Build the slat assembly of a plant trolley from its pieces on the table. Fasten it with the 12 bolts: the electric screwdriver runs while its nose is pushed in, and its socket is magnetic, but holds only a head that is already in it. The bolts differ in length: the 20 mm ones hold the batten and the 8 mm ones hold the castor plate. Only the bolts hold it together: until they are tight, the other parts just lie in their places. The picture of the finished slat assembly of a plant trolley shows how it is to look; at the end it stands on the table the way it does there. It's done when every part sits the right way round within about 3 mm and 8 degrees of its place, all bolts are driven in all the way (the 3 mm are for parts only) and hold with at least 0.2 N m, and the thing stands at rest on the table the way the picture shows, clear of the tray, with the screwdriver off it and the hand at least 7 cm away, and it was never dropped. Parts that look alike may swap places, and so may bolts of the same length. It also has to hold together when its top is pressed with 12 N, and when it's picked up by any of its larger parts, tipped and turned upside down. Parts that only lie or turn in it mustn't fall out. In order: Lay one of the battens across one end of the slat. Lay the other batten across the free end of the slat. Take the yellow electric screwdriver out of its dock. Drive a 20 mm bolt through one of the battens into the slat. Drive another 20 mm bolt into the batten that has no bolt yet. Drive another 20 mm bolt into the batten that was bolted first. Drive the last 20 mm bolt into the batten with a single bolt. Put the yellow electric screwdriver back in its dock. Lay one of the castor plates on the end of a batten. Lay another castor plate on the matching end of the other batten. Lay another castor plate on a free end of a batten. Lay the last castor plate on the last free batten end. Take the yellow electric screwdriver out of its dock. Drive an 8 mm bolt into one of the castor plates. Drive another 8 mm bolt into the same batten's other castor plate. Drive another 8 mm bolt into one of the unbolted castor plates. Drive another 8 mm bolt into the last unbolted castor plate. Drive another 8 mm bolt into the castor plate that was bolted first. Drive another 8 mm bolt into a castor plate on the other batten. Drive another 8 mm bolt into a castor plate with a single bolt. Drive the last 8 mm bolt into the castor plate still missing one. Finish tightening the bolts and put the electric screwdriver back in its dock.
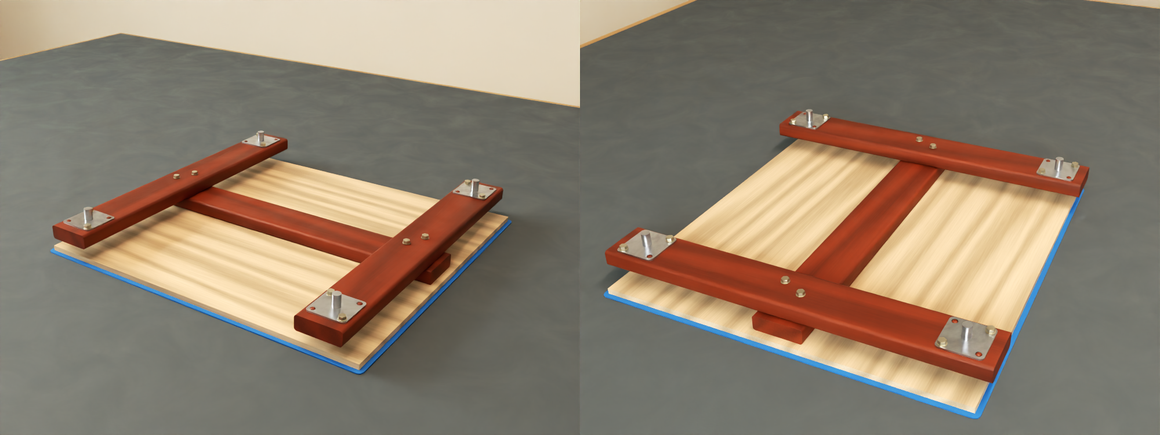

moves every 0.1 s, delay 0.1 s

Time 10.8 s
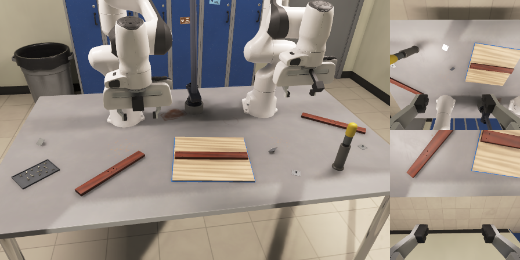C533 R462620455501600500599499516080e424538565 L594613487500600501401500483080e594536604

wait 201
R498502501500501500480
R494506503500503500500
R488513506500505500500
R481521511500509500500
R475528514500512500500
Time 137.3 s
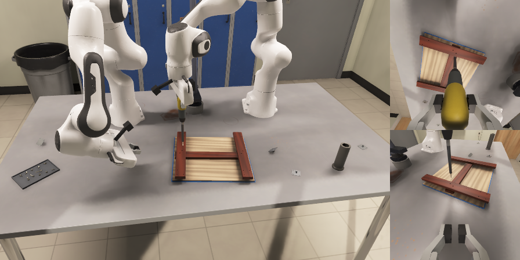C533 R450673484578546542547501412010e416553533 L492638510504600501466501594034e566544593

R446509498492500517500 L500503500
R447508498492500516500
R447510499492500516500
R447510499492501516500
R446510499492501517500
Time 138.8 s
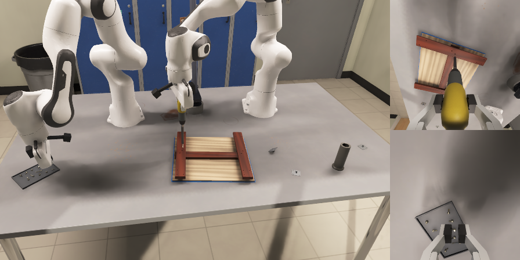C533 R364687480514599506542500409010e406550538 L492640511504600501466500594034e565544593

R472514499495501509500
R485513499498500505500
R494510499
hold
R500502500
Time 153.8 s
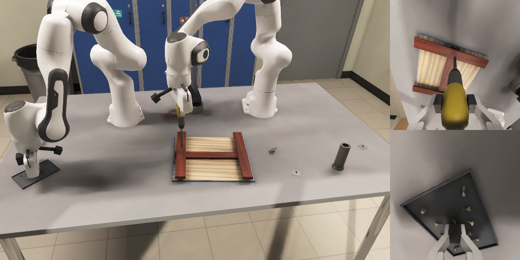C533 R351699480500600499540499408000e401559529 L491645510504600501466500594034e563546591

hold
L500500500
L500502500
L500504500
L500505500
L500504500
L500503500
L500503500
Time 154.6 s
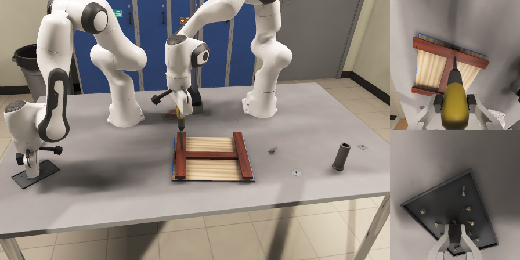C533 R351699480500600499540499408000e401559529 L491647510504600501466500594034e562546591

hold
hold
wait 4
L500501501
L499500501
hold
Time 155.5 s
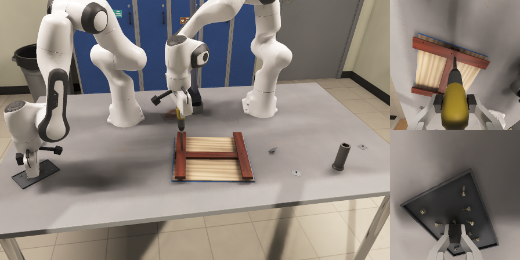C533 R351699480500600499540499408000e401559529 L491647511504600501466500594034e562546591

L499500501
hold
hold
L500500499
L501500499
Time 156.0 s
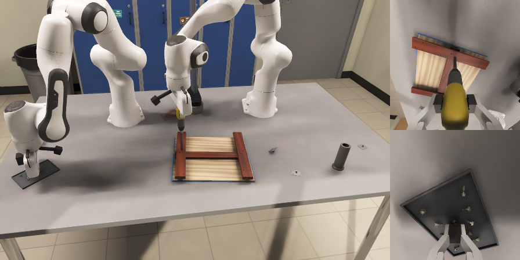C533 R351699480500600499540499408000e401559529 L490648511504600501466500594034e562546591

hold
L501500499
hold
hold
L500500500
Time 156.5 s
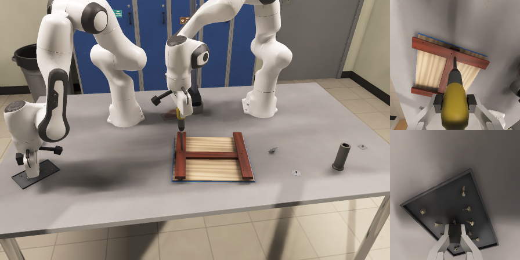C533 R351699480500600499540499408000e401559529 L491648511504600502466500594034e562546591

R500501500500500500514
R500501500500500500510 L500501500
L500502500
L501503500
L501505500
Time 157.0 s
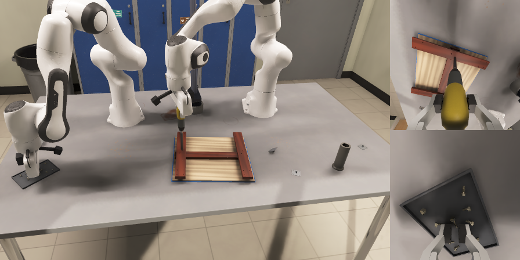C533 R351699480500600499540499408010e401559528 L491648511504600502466500594034e562546591

R500497500 L501505500
R500494500 L500505501
R500489499499502500500
R499486499499505500500
R498485497498511501500 L501504500
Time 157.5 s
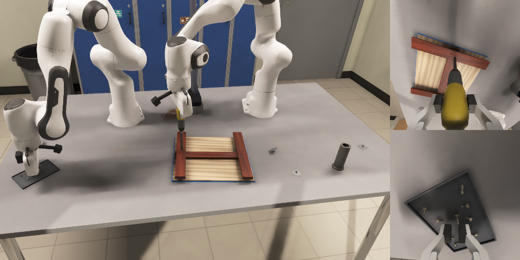C533 R351696480500600499538498408010e402557530 L491648511504600501466500594034e562546591

R497489496498517501500
R496495495497524502500 L501505500
R494500494495529502500
R495503493494531501500
R494503494494531500500
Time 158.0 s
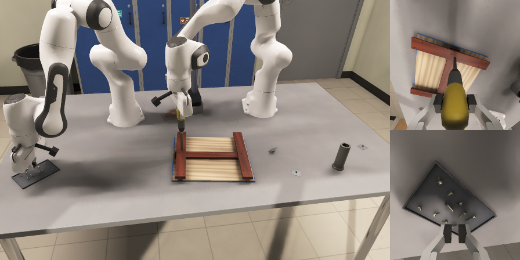C533 R348693477496600492492491401010e405556530 L491649511504600502466500594034e562546591

R495502494494529500500
R496502495495527500500 L501505501
R497501496496520500500
R498501497497512500500
R498501499499506500500
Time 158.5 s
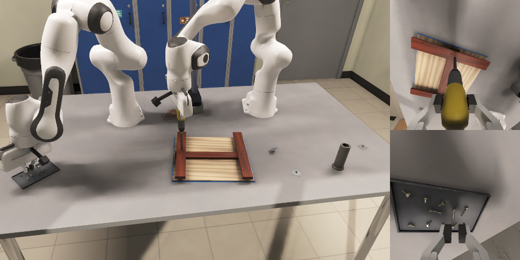C533 R346694475492599485452483414010e405558528 L491649511504600501466500594034e562546591

R500501499500502500500 L500505500
R500500500
hold
hold
hold
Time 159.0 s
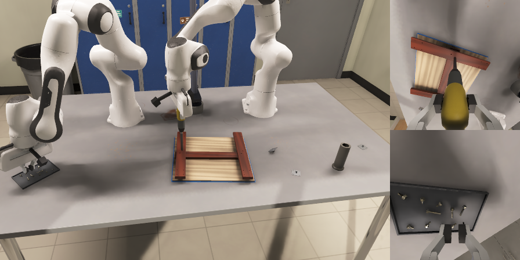C533 R346694475491599486450483415010e406559528 L491649511504600502466500594034e561547591

hold
hold
hold
hold
hold
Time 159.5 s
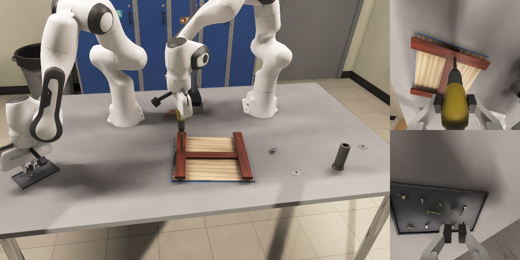C533 R346694475491599486450483415010e406559528 L491649511504600502466500594034e561547591

hold
hold
hold
hold
hold
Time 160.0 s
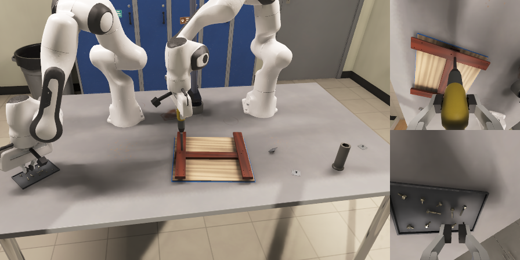C533 R346694475491599486450483415010e406559528 L491649511504600501466500594034e561547591

hold
hold
hold
hold
hold
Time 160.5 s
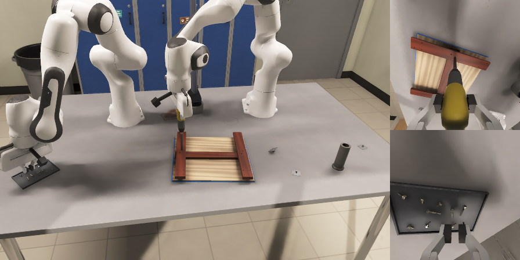C533 R346694475491599486450483415010e406559528 L491649511504600501466500594034e561547591

hold
hold
hold
hold
hold
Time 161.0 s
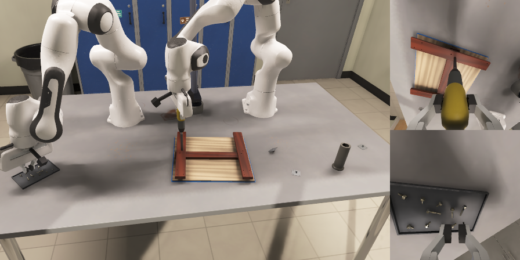C533 R346694475491599486450483415010e406559528 L491649511504600501466500594034e561547591

hold
hold
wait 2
R500500500500500500503
R501502500
R501506500
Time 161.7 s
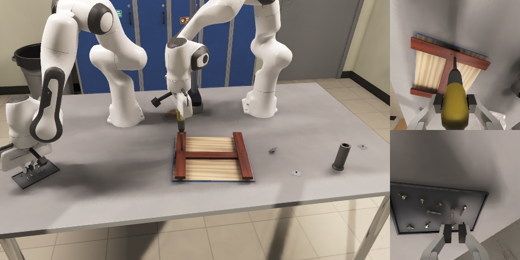C533 R346694475491599486450483415013e406559527 L491649511504600501466500594034e561547591

R501509500500500500496
R501510500
R501508499
R500507500
R500504500 L501504500
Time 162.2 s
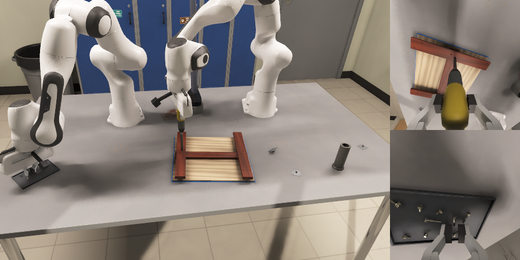C533 R347698475491599486450483415008e404561525 L491649511504600501466500594034e561547591

R500503500
R500503500
hold
R500501500
hold
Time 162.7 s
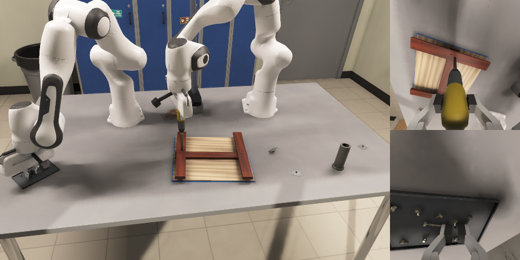C533 R347699475491599486450483415008e403562524 L491650511504600502466500594034e561547591

R501501500 L500504500
R501501501
R501501502501500499500
R501501502504500497500
R500502501506500496500
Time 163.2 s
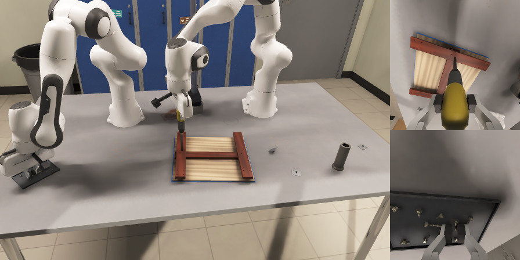C533 R347700475492599487450485415008e403562524 L491650511504600502465500594034e561547590

R500502500506500496500 L501504500
R500501500506500497500
R500501500506499497500
R500501500504499498500
R500501500502500499500
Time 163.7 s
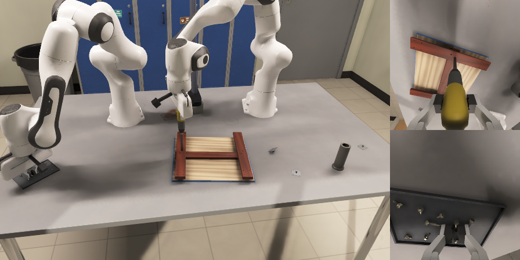C533 R347700475499600498450498413008e407564522 L491650511504600502466500594034e561547590

hold
R500500500500500500492
hold
L500504500
hold
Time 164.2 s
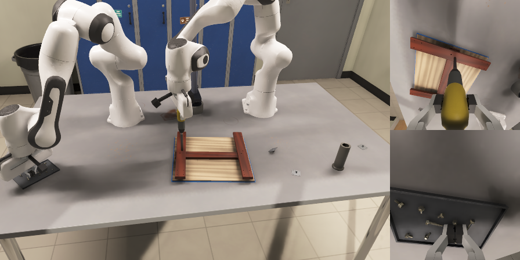C533 R347700475500600499450499413002e407564522 L491650511504600502466500594034e561547590

hold
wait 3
L501504501
hold
hold
L500504500
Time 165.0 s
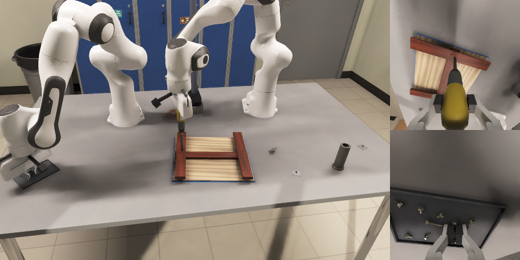C533 R347700475500600499450499413002e407564522 L491650511504600501466500594034e561547590

hold
hold
hold
hold
hold
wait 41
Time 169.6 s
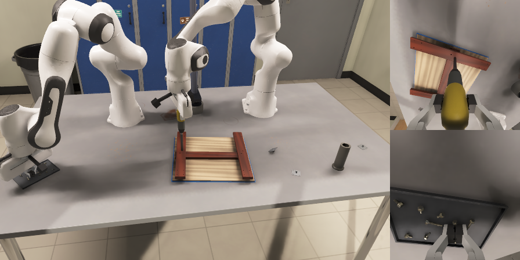C533 R347700475500600499450499413002e407564522 L491650511504600502466500594034e561547590

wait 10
R500499500
R500495500 L500501500
R502490500 L500498500
R507484499501498498500 L500497500
R515480499503496495500 L501497500
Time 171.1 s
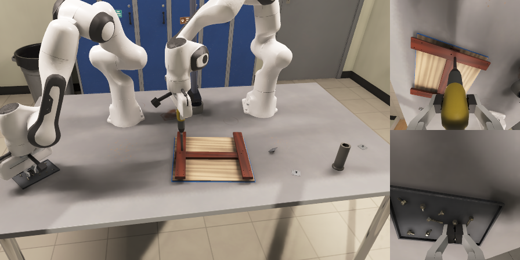C533 R348697475500600499450499413002e408561524 L491649511504600502466500594034e561547591

R527480497505493490500 L500495500
R538483497506490486500 L500492499
R547485496507488483500 L500490498
R551486496507487481500 L501487496
R552487497506487480500 L503479492
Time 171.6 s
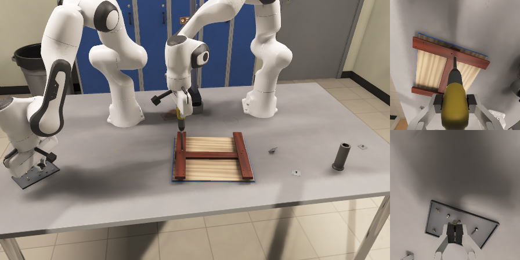C533 R366688473521597510467517407002e411555531 L491647510504600501466500594034e563546591

R551487497505487479500 L504471487
R551487496505488478500 L506466481
R552486496504488478500 L508465477
R551486496503489478500 L508463475
R551486496503489477500 L507463476
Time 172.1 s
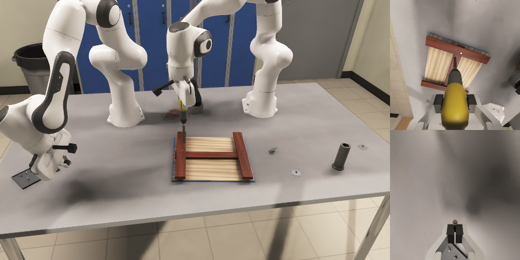C533 R393681472550582527499531405002e411554531 L494631501504600501466500594034e566545590

R551487497502490476500 L507466477
R552487496501491476500 L507471480
R552486496501492476500 L505480486
R551486496500493476500 L503488492
R551486496500494476500 L501494497
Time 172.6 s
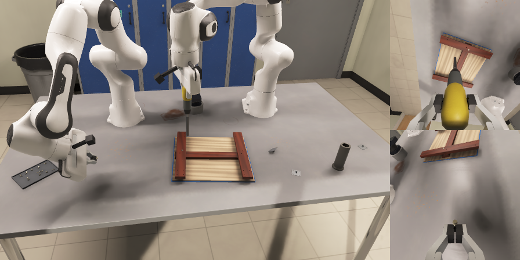C533 R417675470571559539526529408002e411558528 L497617492504600501466500594034e566546587

R550486496499494475500
R550487496499495475500
R549487495499497475500
R547487496499498477500
R540489497499499480500
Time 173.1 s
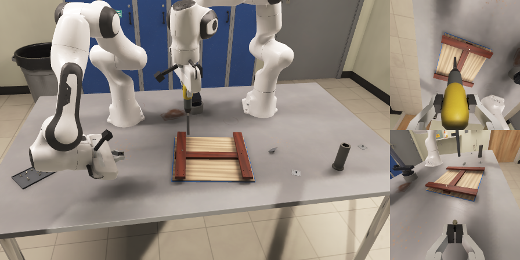C533 R446667469585523547546510412002e411565520 L497615491504600501466500594034e566546587

R529492497499499485500
R517496497499500490500
R508498498
hold
hold
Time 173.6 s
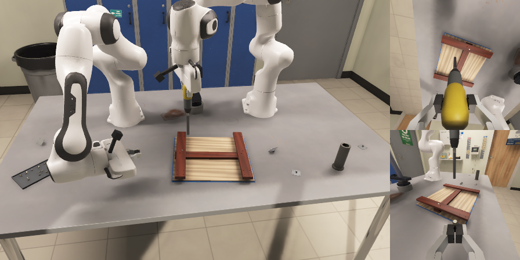C533 R457663468587507548548499412002e411569518 L498615491504600501466500594034e566546587

hold
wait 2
R502500501
R507500504
R516501509
R527502516
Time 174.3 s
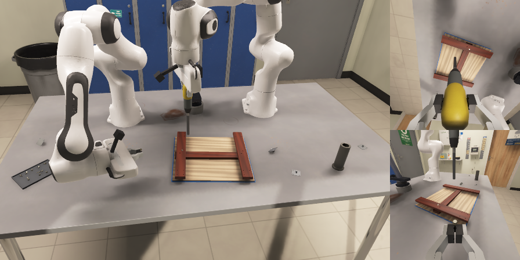C533 R460664469588507548548499412002e413568518 L498615491504600501466500594034e566546587

R536503520
R541503522
R543503524
R543503524
R542503524
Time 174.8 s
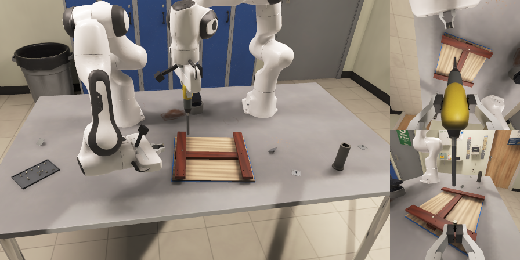C533 R479665480588507548548499412002e419564521 L497615491504600501466500594034e566546587

R540503522e519495506
R534502519
R525502514
R514501508
R506500504
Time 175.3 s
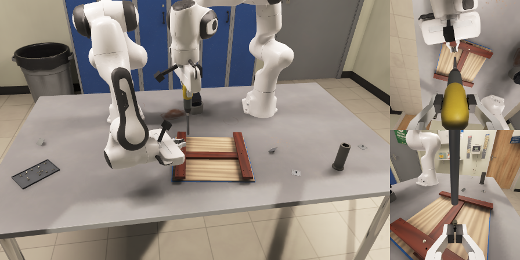C533 R497667491587507548548499412002e427562524 L497615491504600501466500594034e566546587

hold
R500500499
hold
R500500500
hold
hold
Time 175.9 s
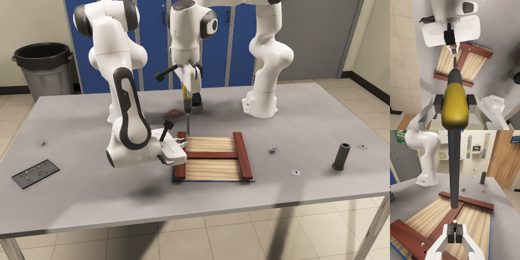C533 R497667491588507548548499412002e427562524 L497615491504600501466500594034e566546587

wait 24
L499501499
L497503498
L495505497
L494505497
L496506498
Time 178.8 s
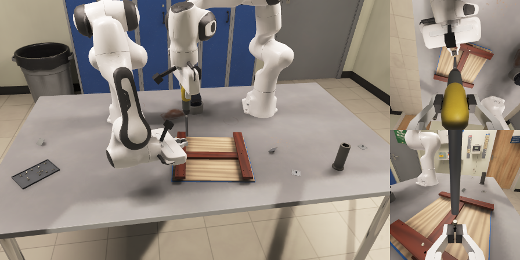C533 R497667491588507548548499412002e427561524 L496617490504600501466500594034e564547586

L499505499
L500504500
L500504500
L500505500
L501505500e496501502
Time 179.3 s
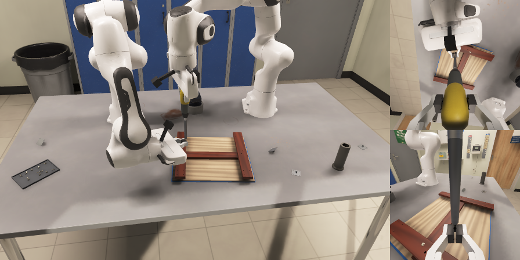C533 R497667491588507548548500412002e427562524 L495620490504600501466500594034e564547585

L501506500
L500508501
hold
L500506500500501499500
hold
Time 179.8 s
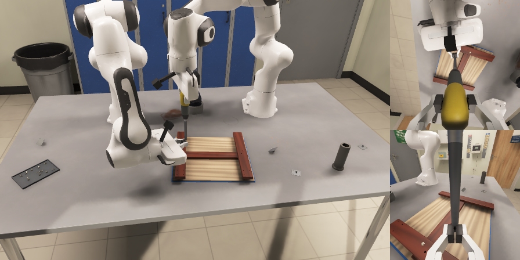C533 R497667491588507548548500412002e427562524 L495621490504600501466500594034e563548586

hold
L501501501
L501498501
L500498500
L500500500
